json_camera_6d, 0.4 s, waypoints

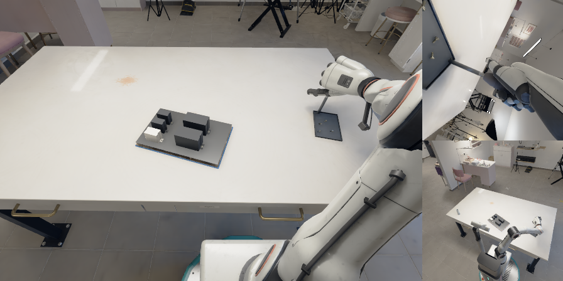R 487 -252 793, 46 -44 77, -87 -37 32, 0, tips 93 135 113, 30 46 98, 8 46 82, -17 46 77, -41 59 63. Base. Head 0 50. Camera 592, 0 -64 -77
{"arm": {"position": [0.487, -0.252, 0.793], "rotation": [-0.141, 0.818, 0.557, -0.874, -0.367, 0.318], "gripper": 0.000, "thumb": [0.093, 0.135, 0.113], "index": [0.030, 0.046, 0.098], "middle": [0.008, 0.046, 0.082], "ring": [-0.017, 0.046, 0.077], "little": [-0.041, 0.059, 0.063]}, "base": [0.000, 0.000, 0.000], "head": [0.000, 0.874]}

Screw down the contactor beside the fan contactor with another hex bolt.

{"arm": {"position": [0.498, -0.252, 0.793], "rotation": [-0.193, 0.788, 0.585, -0.752, -0.502, 0.428], "gripper": 0.000, "thumb": [0.091, 0.136, 0.114], "index": [0.030, 0.046, 0.093], "middle": [0.008, 0.049, 0.081], "ring": [-0.017, 0.048, 0.074], "little": [-0.041, 0.059, 0.064]}, "base": [0.000, 0.000, 0.000], "head": [0.001, 0.875]}
